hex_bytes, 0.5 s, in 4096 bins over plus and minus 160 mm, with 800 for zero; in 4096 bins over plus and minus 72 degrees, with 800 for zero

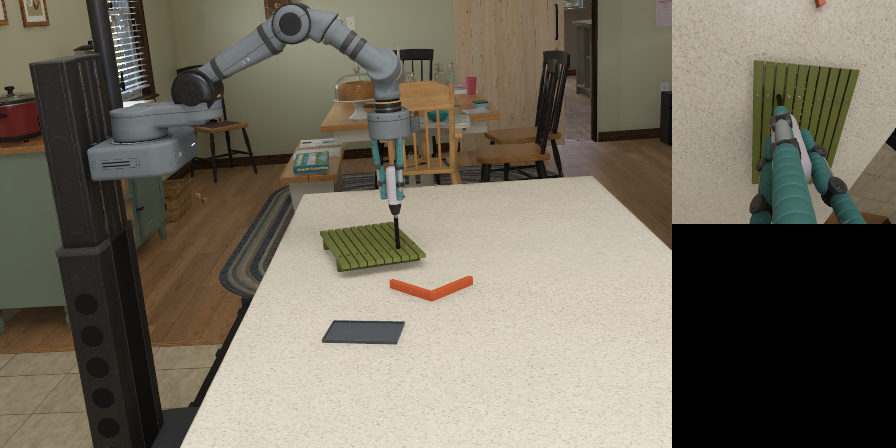R 102 454 1859, 0 100 0, -52 0 -86, 33. Base. Camera 631, -2 27 96, 100 8 0

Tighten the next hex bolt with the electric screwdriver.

800800800800800800FFF800800800
